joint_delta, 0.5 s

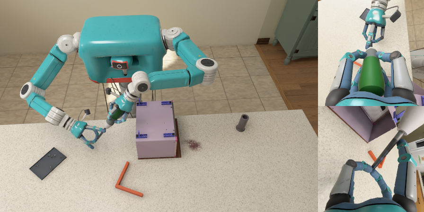R joints 37 47 -31 107 86 -50 49, 500 -116 119, 31 82 -49, 95 -25 18, 0, tips 0 -5 111, 76 0 122, 0 6 111, -75 0 122. L joints 91 43 -67 104 -89 56 -57, 470 -25 242, 20 -60 -77, -78 -58 25, 29, tips 0 23 122, 21 0 123, 0 -19 122, -21 0 122. Torso joints 370. Base. Camera 1139 148 1088, -65 2 -76, 5 100 -1

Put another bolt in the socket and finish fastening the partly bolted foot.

R560485491405626386409501t500505496i500500499m500491493r500500500 L500500500500500500500485t500477488i461494470m498538470r539494471 B500500500
